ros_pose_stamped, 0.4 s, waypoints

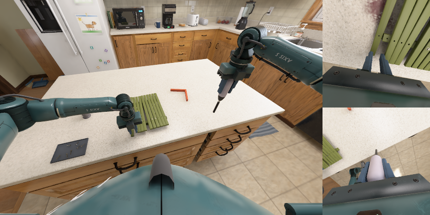R 519 -293 253, 1 0 -100, 3 -100 0, 33. L 438 154 38, 0 0 -100, 30 -95 0, 20. Base. Head 0 45. Camera 111 0 548, 71 0 -71, 0 -100 0
right_pose: {position: {x: 0.5191, y: -0.2929, z: 0.2532}, orientation: {x: 1.000, y: 0.016, z: 0.003, w: 0.001}}
right_gripper: {position: 0.0332}
left_pose: {position: {x: 0.4385, y: 0.1541, z: 0.0385}, orientation: {x: 0.988, y: 0.152, z: -0.003, w: 0.002}}
left_gripper: {position: 0.0203}
base: {forward: 0.0000, left: 0.0000, turn_left: 0.000}
head: {pan: 0.001, tilt: 0.784}

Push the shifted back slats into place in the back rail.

right_pose: {position: {x: 0.5187, y: -0.2926, z: 0.2544}, orientation: {x: 1.000, y: 0.015, z: 0.000, w: -0.001}}
right_gripper: {position: 0.0003}
left_pose: {position: {x: 0.4411, y: 0.1450, z: 0.0389}, orientation: {x: 0.989, y: 0.148, z: -0.002, w: 0.002}}
left_gripper: {position: 0.0204}
base: {forward: -0.0001, left: 0.0003, turn_left: 0.000}
head: {pan: -0.001, tilt: 0.784}
